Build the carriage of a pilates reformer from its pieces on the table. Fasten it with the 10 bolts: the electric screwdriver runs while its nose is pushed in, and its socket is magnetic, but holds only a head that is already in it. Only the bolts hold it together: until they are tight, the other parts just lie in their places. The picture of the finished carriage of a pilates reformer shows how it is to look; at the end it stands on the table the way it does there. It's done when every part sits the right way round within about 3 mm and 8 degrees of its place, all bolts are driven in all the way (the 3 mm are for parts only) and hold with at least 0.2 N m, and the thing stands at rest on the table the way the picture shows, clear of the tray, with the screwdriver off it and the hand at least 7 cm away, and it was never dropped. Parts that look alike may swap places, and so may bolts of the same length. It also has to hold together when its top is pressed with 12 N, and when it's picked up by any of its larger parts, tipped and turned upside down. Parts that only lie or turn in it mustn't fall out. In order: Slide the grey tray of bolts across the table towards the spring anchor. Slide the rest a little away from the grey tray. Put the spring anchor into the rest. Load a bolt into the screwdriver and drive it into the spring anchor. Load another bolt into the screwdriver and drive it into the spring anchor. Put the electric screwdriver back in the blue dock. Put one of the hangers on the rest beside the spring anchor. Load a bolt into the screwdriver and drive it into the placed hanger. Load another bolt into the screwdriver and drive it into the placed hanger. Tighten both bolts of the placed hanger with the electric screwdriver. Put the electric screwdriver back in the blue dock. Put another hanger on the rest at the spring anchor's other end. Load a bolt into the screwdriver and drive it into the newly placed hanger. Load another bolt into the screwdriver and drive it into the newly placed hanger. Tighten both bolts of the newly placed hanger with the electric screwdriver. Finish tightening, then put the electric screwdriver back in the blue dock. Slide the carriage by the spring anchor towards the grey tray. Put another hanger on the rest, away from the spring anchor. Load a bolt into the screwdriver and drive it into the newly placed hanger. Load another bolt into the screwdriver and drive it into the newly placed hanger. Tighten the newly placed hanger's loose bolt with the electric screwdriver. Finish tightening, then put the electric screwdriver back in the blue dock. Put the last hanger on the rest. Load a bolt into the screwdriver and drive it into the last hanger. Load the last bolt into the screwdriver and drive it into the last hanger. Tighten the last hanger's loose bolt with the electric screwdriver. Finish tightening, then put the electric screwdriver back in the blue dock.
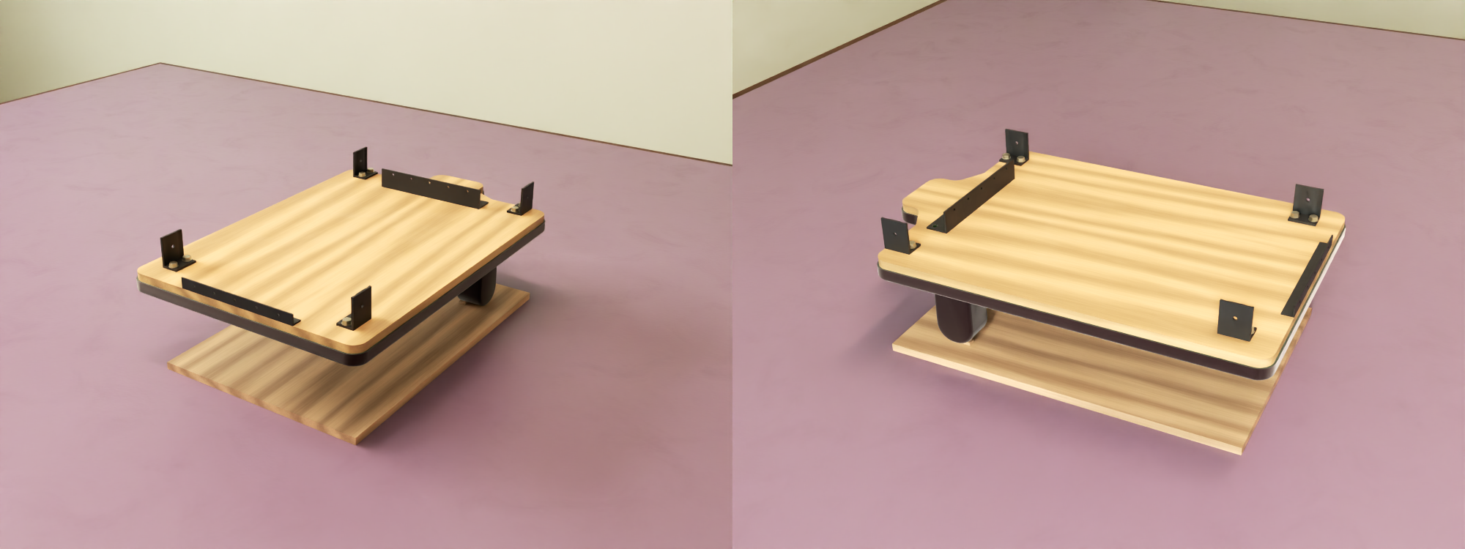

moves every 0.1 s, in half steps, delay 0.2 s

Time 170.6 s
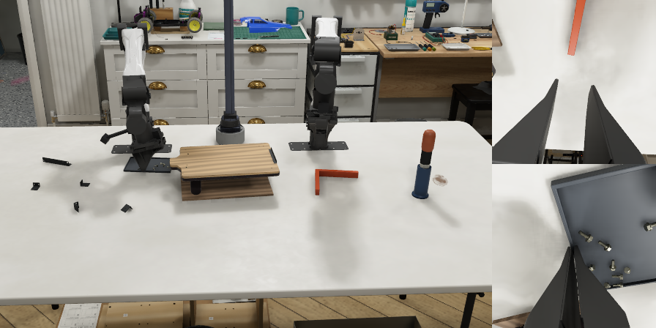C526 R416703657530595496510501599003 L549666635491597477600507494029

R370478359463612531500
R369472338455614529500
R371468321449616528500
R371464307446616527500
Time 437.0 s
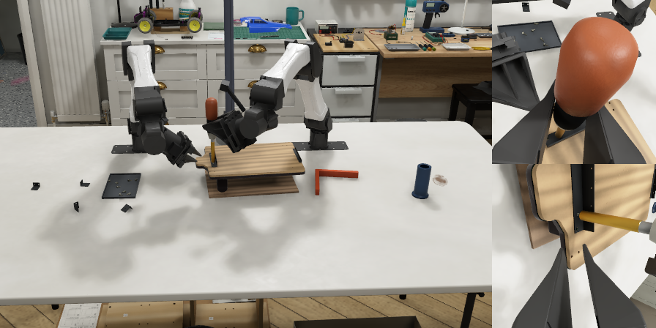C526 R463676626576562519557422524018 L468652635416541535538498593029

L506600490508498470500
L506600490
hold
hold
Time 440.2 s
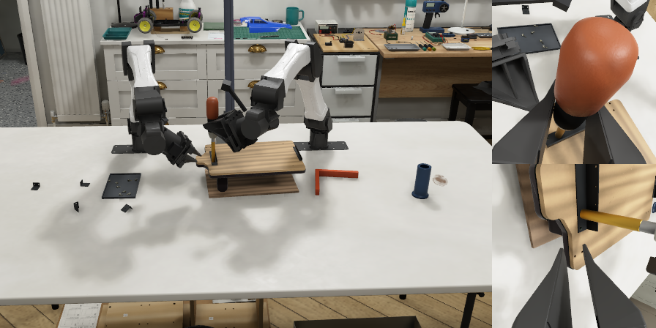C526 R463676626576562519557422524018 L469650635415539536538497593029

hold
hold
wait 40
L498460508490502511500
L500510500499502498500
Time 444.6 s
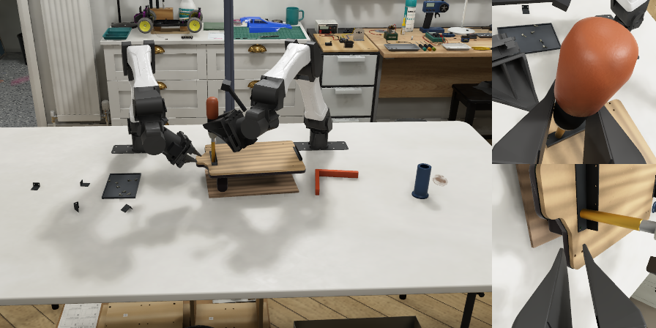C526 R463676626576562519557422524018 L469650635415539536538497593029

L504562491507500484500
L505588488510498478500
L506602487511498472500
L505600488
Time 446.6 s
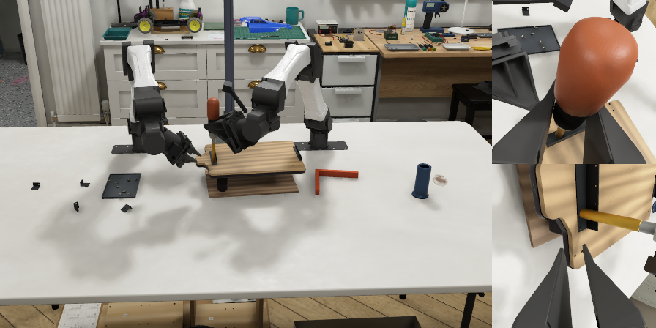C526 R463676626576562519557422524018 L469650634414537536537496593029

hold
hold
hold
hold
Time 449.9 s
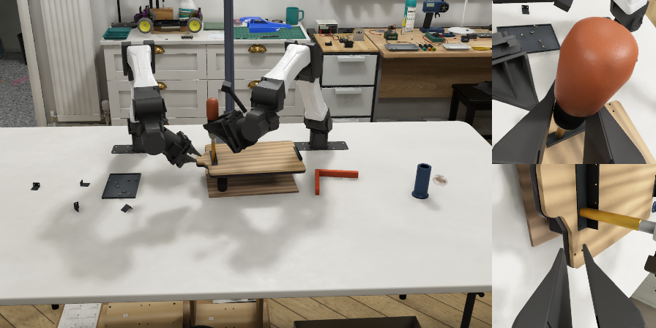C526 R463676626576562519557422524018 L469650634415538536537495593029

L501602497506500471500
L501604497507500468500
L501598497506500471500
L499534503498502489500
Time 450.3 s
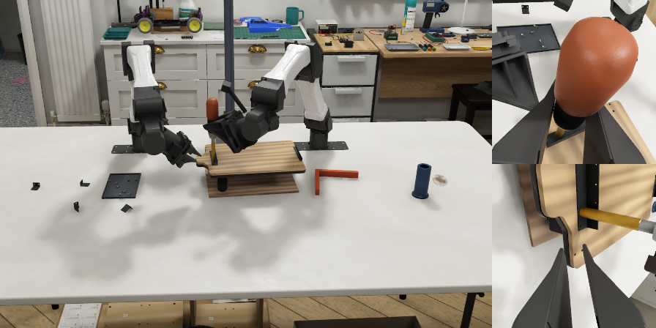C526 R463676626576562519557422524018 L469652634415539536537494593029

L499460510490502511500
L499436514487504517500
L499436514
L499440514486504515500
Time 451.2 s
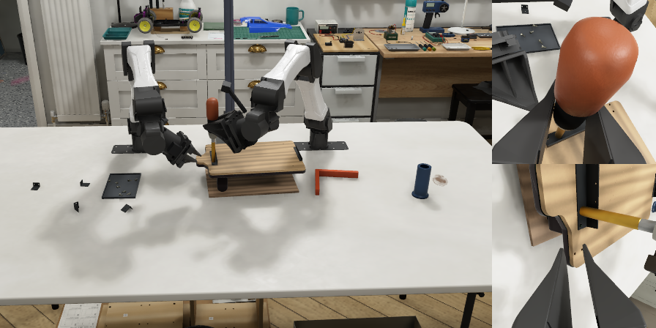C526 R463676626576562519557422524018 L469651634415538536537495593029

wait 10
L500448512
L501494506494502501500
L502550499501500486500
L502582496503500477500
L503602493506500471500
L503606493
L504600495
L504534502498502489500
L504460511490502511500
L504438514486504515500
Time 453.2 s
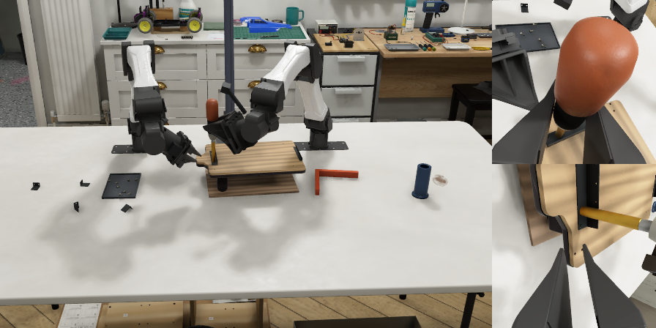C526 R463676626576562519557422524018 L469652634415539537537493593029

L504436514484502516500
hold
L504444514
hold
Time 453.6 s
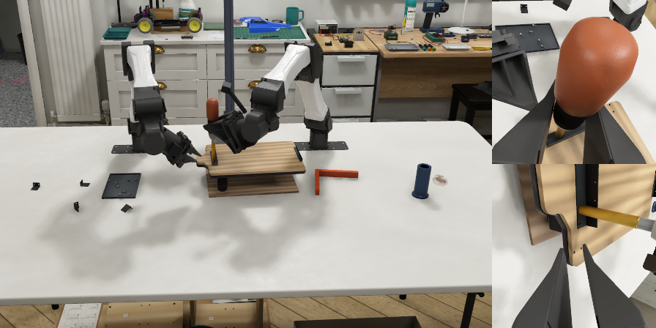C526 R463676626576562519557422524018 L469650634415538537537494593029

hold
hold
hold
hold
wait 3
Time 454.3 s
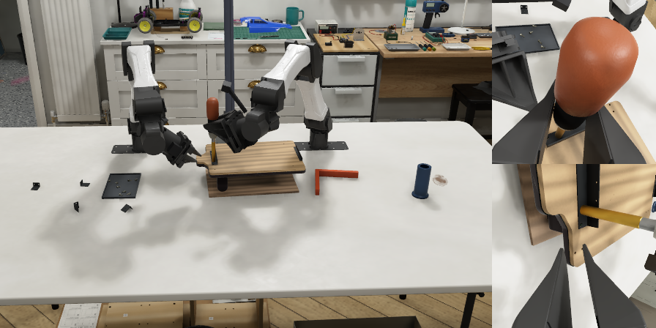C526 R463676626576562519557422524018 L469650634415538536537495593029

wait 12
R509504495500496496497 L502450515487502513500
R527506486492492491500 L500456516490502511500
R550510478485486486496 L498460520489502509500
R574512463474480480500 L497460523486502508500
R594516458469474474497 L498460524485502509500
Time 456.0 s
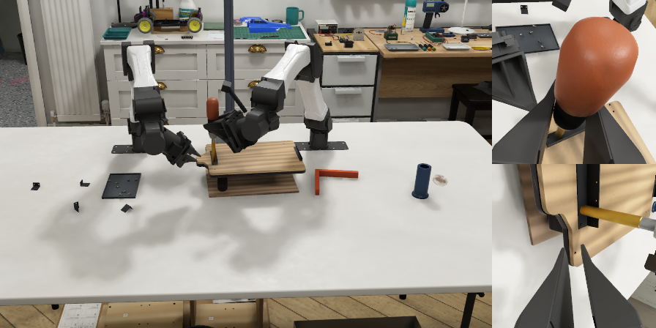C526 R463676626577561519557422525011 L469650635415538536537495593029

R600520457468472473500 L497460523483502507500
R589524461473476474500
R565528468481482479500 L499460514488500507500
R541528478489488486500
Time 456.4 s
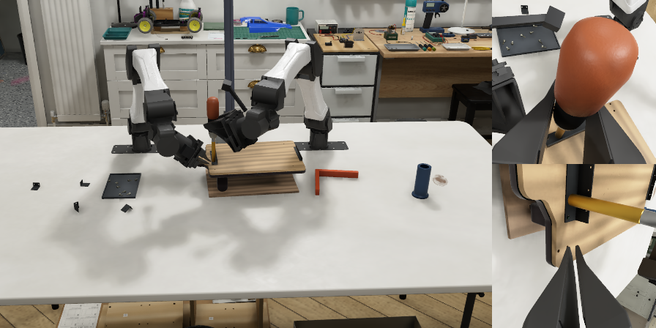C526 R473678623579558521549421537005 L469650636415539536538498593029

R525524483 L502460511
R519528484
R512536486493494497500 L503456512489500509500
R511540487496494500500 L504446514488500512500
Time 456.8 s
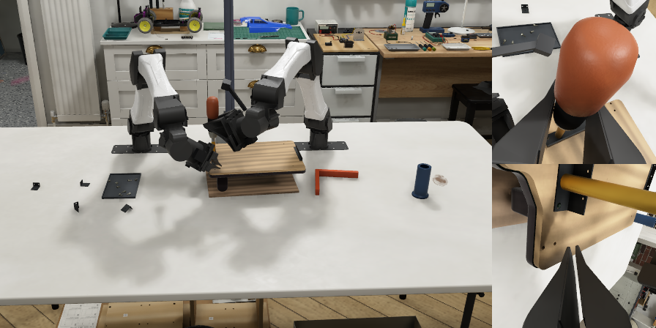C526 R479680620581555522542420543005 L469650636415540535537498593029

R506544487495494503500 L506434518485500514500
R506546487 L509420523481500516500
L511404526480500517500
R508528490493496500500 L512392528478500518500
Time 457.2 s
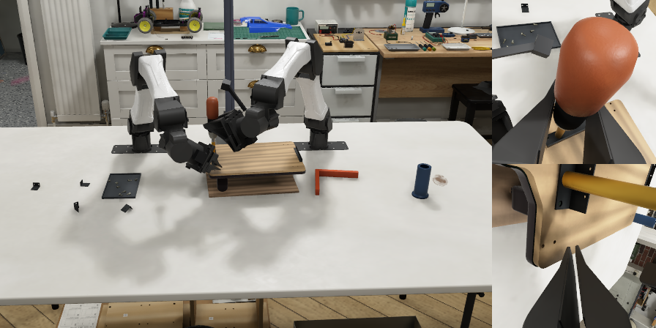C526 R479681620581555522542420544005 L469650636415540534537499593029

R512498493490496494500 L513388530479500519500
R516474495485496490500 L511404526482500517500
R518458494481496488500
R518450494478496487500 L505444513
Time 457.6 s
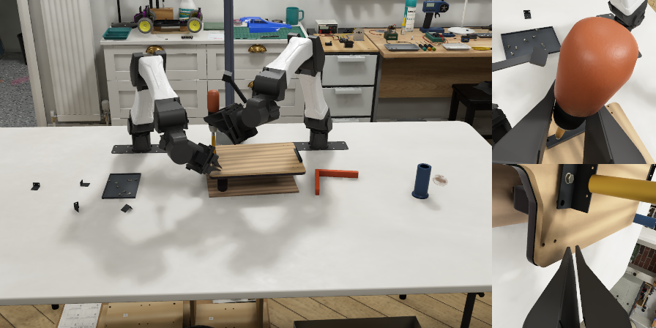C526 R479681620581555523542420544005 L470644638414541532537506593029

R516450495
hold
hold
hold
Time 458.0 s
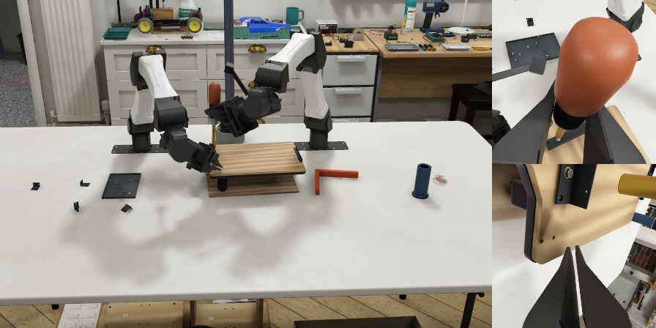C526 R480679619582554521540422547005 L470641639414540530537509593029

hold
hold
hold
hold
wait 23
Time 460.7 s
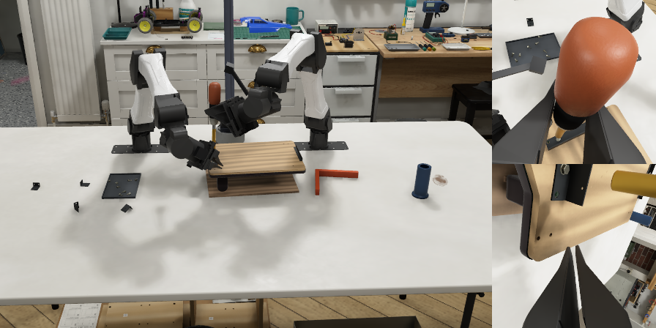C526 R480678619582554520540422548005 L470641639414540530537509593029

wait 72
R507470500 L505454509
R497466495491502496500 L515452502498498513500
R484460489490508503500 L528452493504494514500
R473452481491516508500 L550450470504486514500
R461446474493524516505 L573448447504478514500
R439448464496536525500 L595448429504470514500
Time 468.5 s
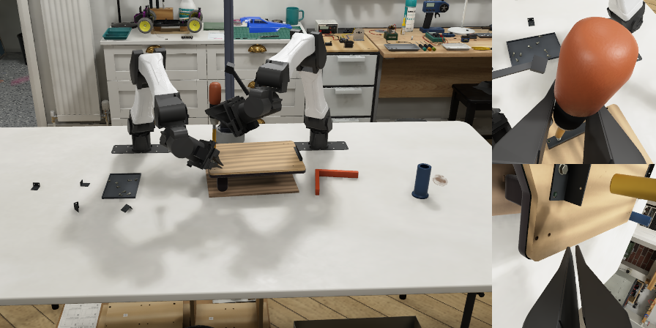C526 R479677618582554519541422548005 L472641637413540528535509593029

R418456456503550536508 L612446422504464514500
R401468447509560543500 L622444423504462514500
R391478446515568549504 L627444432504462514500
R383486448519574552500 L630444441501462513500
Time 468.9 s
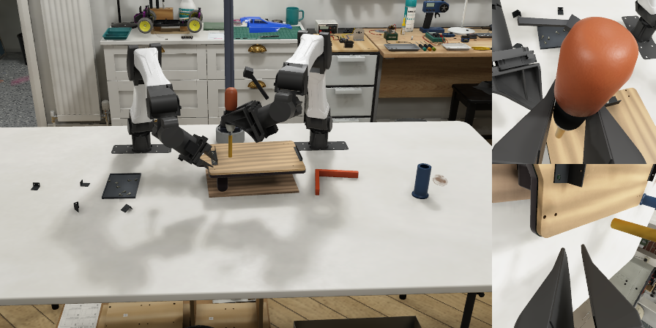C526 R473674614578562509553426542015 L485641624410540515520508598029

R377496454523576554504 L632442452501462513500
R373520462528578555500 L634444460501462513500
R369544468535578556505 L636444463499462514500
R367554472535580556500 L639446468499462514500
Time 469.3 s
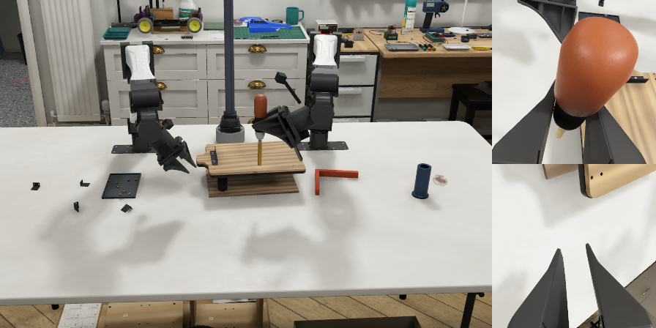C526 R458676607563577494577438515023 L506641611409541495498506600029

R366558477536580553504 L641446475498462513500
R365564485536580553500 L643448483497462514500
R365574492539578554503 L644446489497462514500
R367588507543576553500 L645446498497462514500
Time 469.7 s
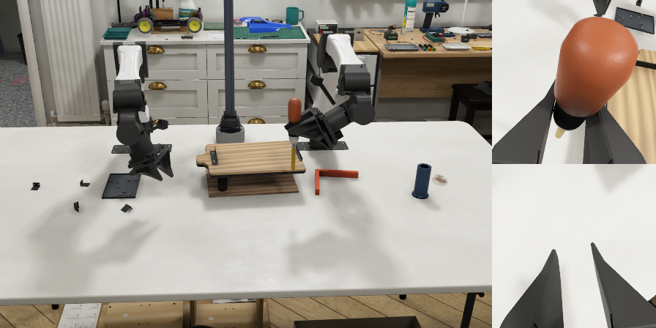C526 R438682602538591487588459474032 L531641602413541474474505596029

R371596518544572551500 L642444509494462513500
R386594516536562546500 L642442516494462513500
R404586510527552538500 L639440522491462512500
R430574511519538528500 L638440530491460512500
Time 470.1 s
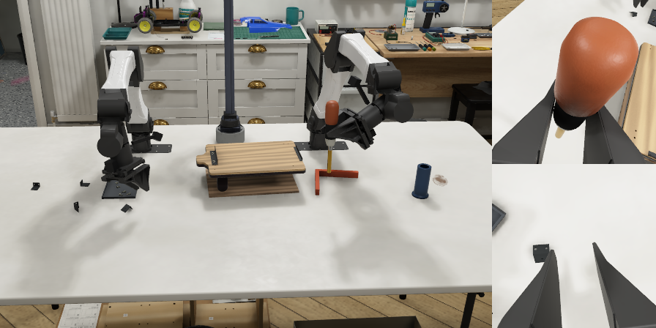C526 R423691601518598491582481446035 L553641599419542459456503590029

R454562509514526520505 L634440534490460511500
L632442543490460511500
L633442547489460509500
R487530498504508507497 L632444554489460509500
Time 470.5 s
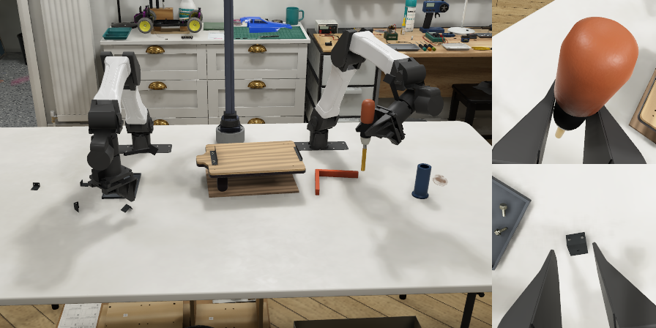C526 R414698603505600498573495432040 L576641600430542443437502578029

L632444561488460507500
L627446569488460507500
L623448574488462507500
L619464571487464505500
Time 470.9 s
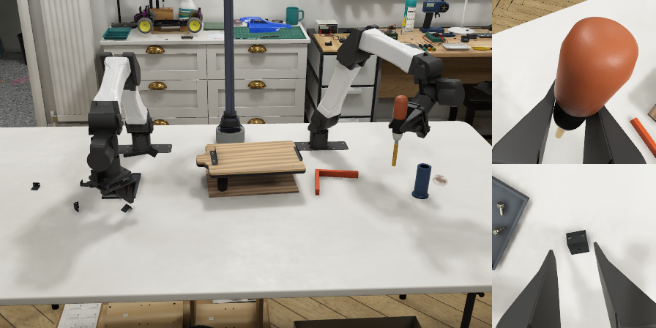C526 R414698602504600497572496431037 L602640608446542427420501560029

L610482565487470505500
R490528503 L587496553486478504500
L561506540486486504500
L533514525
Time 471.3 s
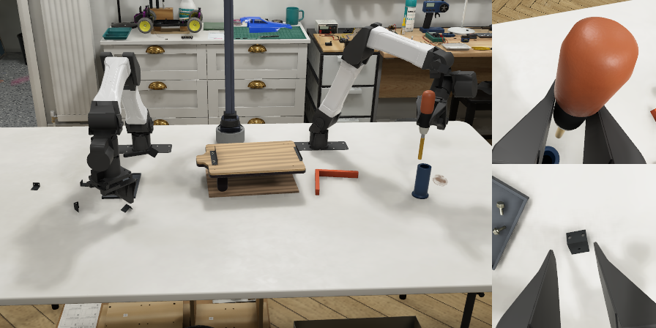C526 R414698602503600497572496431037 L620641617459542419411501545029

L513518511
hold
hold
L502490496
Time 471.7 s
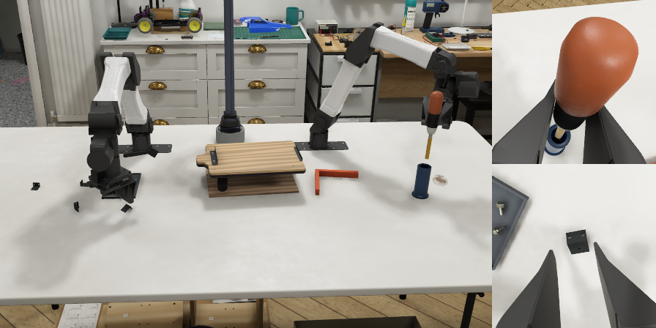C526 R414698602503600497572496431037 L626644622464542417408499540029

hold
hold
hold
hold
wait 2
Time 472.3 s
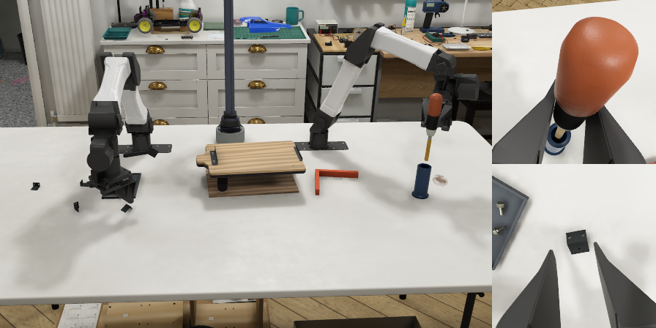C526 R414699602503600497572496431037 L626645622464542417408500540029

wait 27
R493526504 L500488496
R504526502505502501500 L497496490485506502500
R511526503504500500500 L493506488485508502500
R514530503 L493524488
R513534502504500500503 L493542488486510504500
R514542503 L491556489486510504500
R511548503504500500496 L490562487485512502500
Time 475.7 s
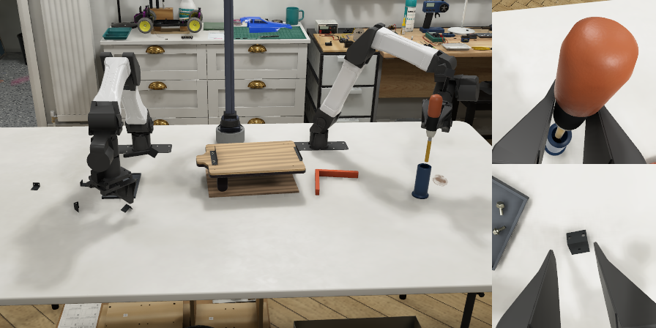C526 R414699602504600497572495431037 L625646622463542417409500541029

R508552505 L492562491484512500500
R503552505 L495556491483512499500
R502546503 L499548494
R503540501504500500496 L501540495482510497500
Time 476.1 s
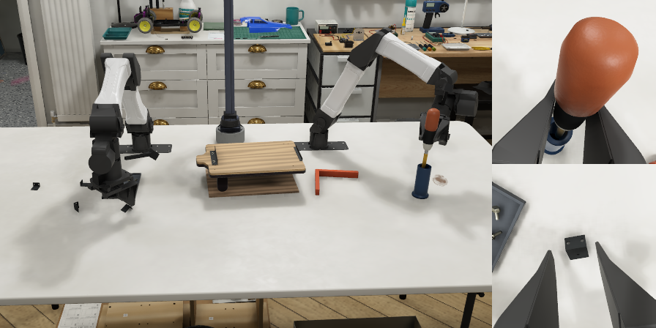C526 R415701602504600497573495432040 L624657621459543419410497544029

R503534501503500501497 L506530494481508495500
L509522492482508492500
R502528503 L509518492482508492500
R502526503504500500496 L507514491
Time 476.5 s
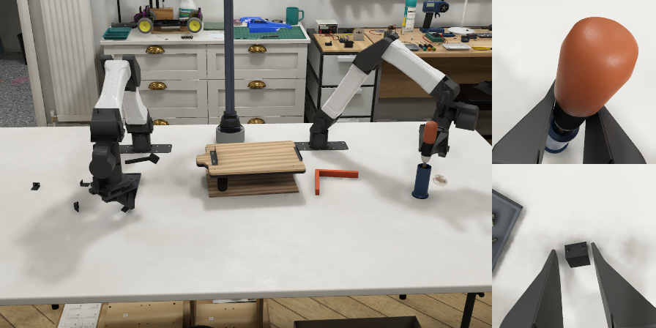C526 R415704602504600497573495432032 L625667621457543421412499547029

L507506491
R503524505504500500496 L508498490484504496500
hold
R503524505505500501496
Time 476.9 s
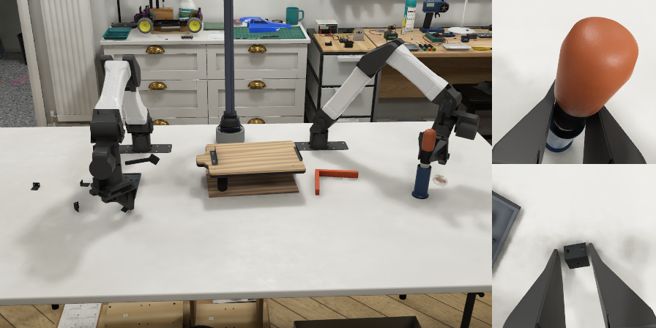C526 R415704602504600497573495432024 L625671621455543421413500550029

L508490490
R501524506505500501496
hold
R503524505504500500496
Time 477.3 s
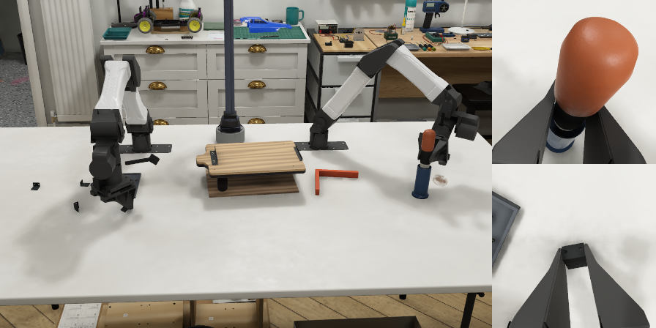C526 R415704602504600497573495432020 L625671621455543421414502550029

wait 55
R502520503
R508494498496498498500 L504486495492500498500
R515466494486494497500 L502482499495500496540
R526446489479488496500 L500482500497500495540
R542430489472480496500 L501482502497500495539
R569416491462464495500 L512486505497498495500
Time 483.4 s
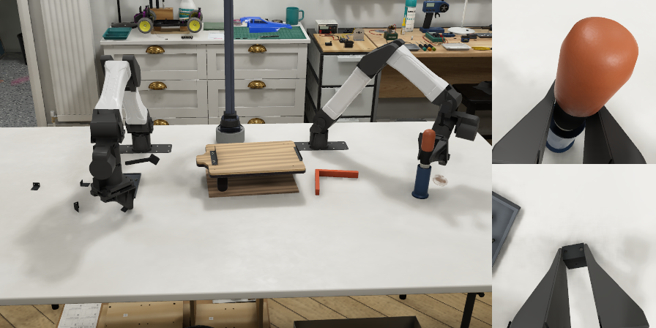C526 R415704602504600497573495432020 L625671622455543421413502550047

R597410496455450494500 L526490512497494495500
R622414506450438495500 L539492523497488495500
R638422518449428493500 L555490537497484495500
R641428526448424494500 L565474550493480492500
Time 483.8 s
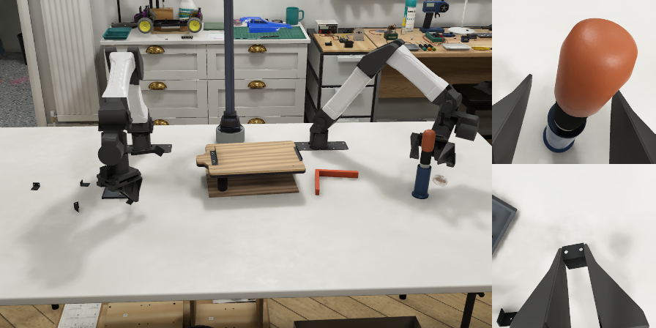C526 R424694602506599484581486443020 L626671622456543421413502549075

R638430532447422492500 L562452558488480488500
R631430541444422491500 L547426551483486480500
R626428548443422490500 L522396541477494469495
R623428558442422488500 L485356525469504456500
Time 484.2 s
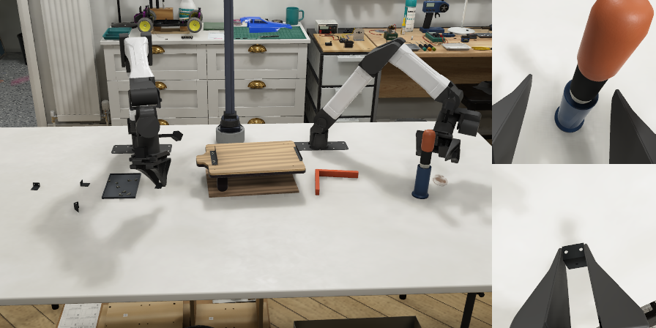C526 R441687607514594470594478473020 L633671628463543417409502542075

R622426565442422488500 L453326511463514445496
R616426573441424486500 L430312504460522440500
R611428581440424485500 L416314499459526438497
R603428588440424482500 L397328491460532440500
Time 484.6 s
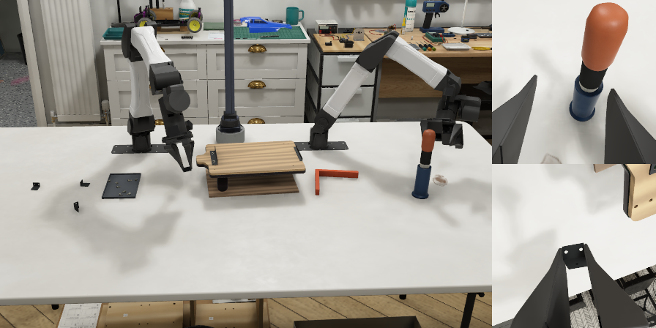C526 R461678619533584456594473519020 L634657633471540413411521540066

R599428592440426482500 L378344486461536442497
R595428597439426480500 L362362482463540445500
R589430603440428477500 L353378476466542446496
R576436601442432476500 L349400469471546447500
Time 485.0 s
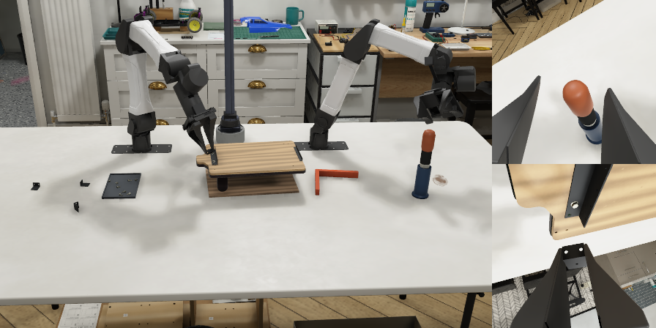C526 R474671632551572453582475551020 L624638632470534411424548544060

R563440591447440478500 L346418464475548450500
R546450570456452480500 L346434464478550455500
R535458551465464484500 L342450466482550457495
R523470531476476486500 L347472465486552464500
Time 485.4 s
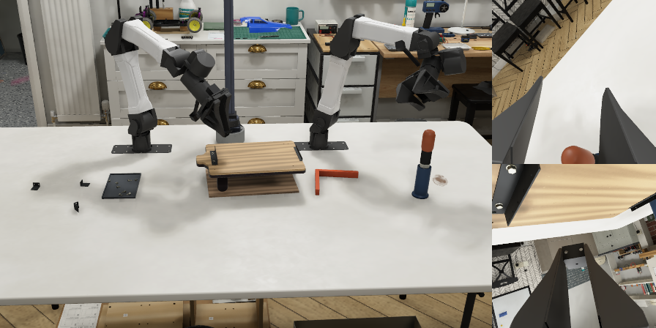C526 R485663648571556457559485579020 L604625626458531415448569551056

L350492466491552468497
L350502470492554470500
L350508475493554472500
L350520478494554474500
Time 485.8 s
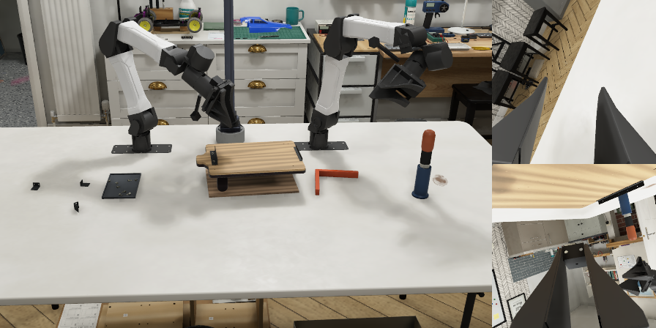C526 R488660653579547461548492587020 L580620619441532426473579555048

L349530480495552475495
L348538490496552477500
L347540498494552478500
L351538507491552477500
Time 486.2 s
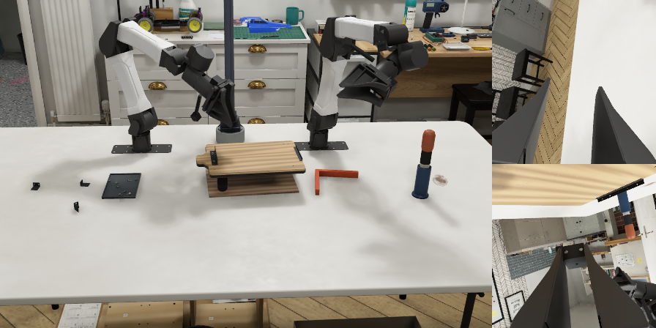C526 R489659653579546460548493587020 L556620616426536443499584554043

L356538516488552477495
L358544524488554477500
L360548530487554478497
L362556542488556479500
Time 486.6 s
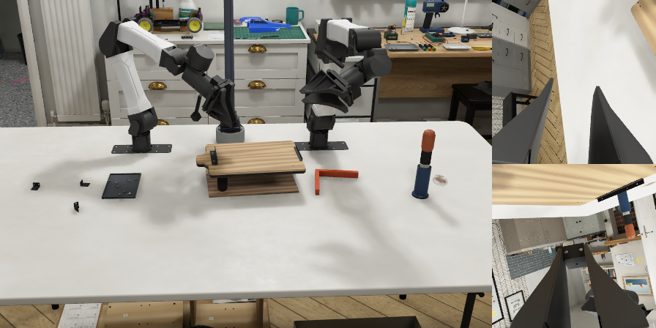C526 R489659653580546460548493587020 L528625618415541467522585548038

L366562556486558480496
L373578573486560480500
L384588587483562482494
L410580602473566490500
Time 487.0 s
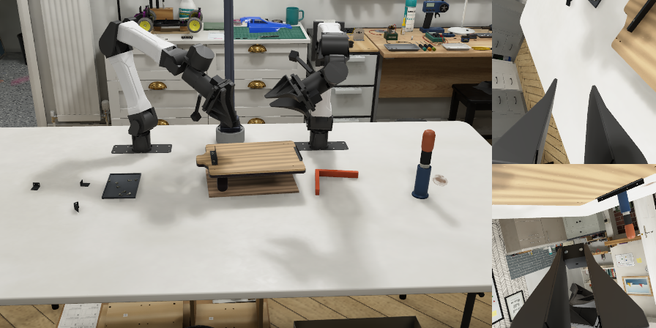C526 R489659653580546460548493588020 L509630624412545487538585535031

L438572616467568499494
L476570605460564507500
L505564590457558514500
L526546568459544517500
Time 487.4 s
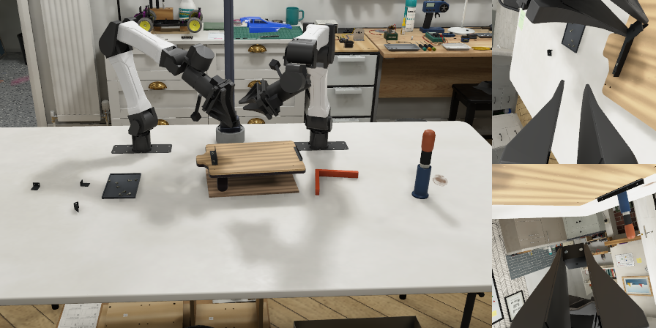C526 R489659653580546460548493588020 L492639639413549510550586513019

L536524549465532519500
L529502534472520519500
L522488522479512515503
hold
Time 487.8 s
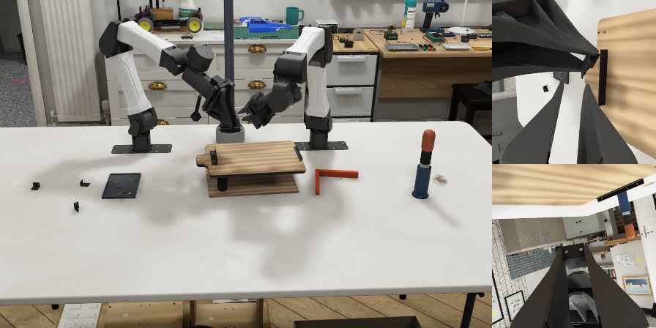C526 R489659653580546460548493588020 L492650648416549523548587490019

L508484514492506510495
hold
hold
hold
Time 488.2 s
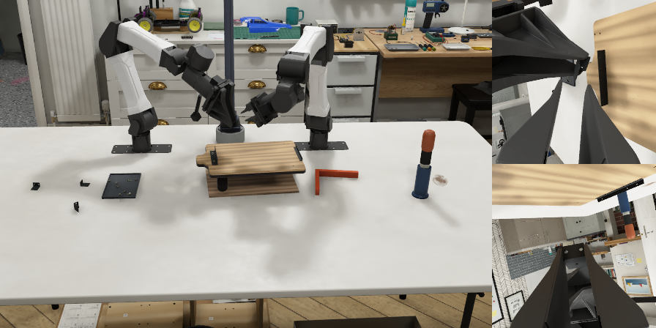C526 R489659653580546460548493588020 L494651649415547523544588480017

hold
L505486513500500504500
hold
hold
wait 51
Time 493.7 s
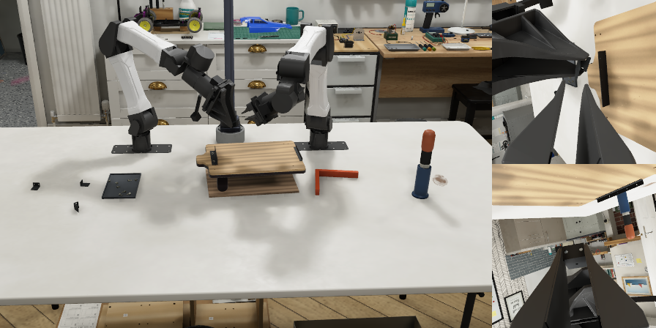C526 R489659653580546460548493588020 L494651650415547524543588479017

hold
hold
hold
L504486511
hold
R503490510
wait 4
L498494508502500503500
L491498505
L488498507501500506500
L487498510500500504503
L483506510499500503500
L477512512496500500496
L472514512496500500500
L470514513496500500496
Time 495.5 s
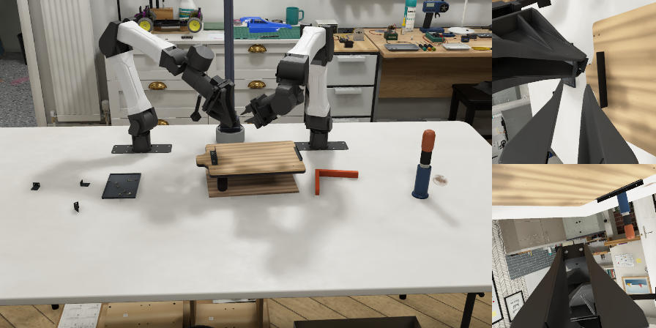C526 R489659653580546461548493588020 L493653650415547525543588480018

L476508510494498501497
L482502506
L489498504
L494494501493498500497
